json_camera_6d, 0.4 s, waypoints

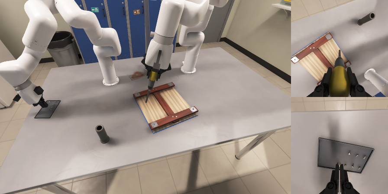R -628 43 817, 14 69 71, -20 -68 70, 2. L 39 -106 612, -19 73 66, -97 -25 0, 34. Camera 658, -2 -71 -71
{"right": {"position": [-0.628, 0.043, 0.817], "rotation": [-0.971, 0.236, -0.041, -0.196, -0.685, 0.702], "gripper": 0.002}, "left": {"position": [0.039, -0.106, 0.612], "rotation": [-0.163, 0.636, -0.755, -0.969, -0.248, 0.001], "gripper": 0.034}}

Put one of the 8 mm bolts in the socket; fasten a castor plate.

{"right": {"position": [-0.569, 0.035, 0.795], "rotation": [-0.806, 0.536, -0.251, -0.551, -0.525, 0.648], "gripper": 0.000}, "left": {"position": [-0.006, -0.125, 0.601], "rotation": [0.103, 0.646, -0.757, -0.926, -0.216, -0.310], "gripper": 0.000}}
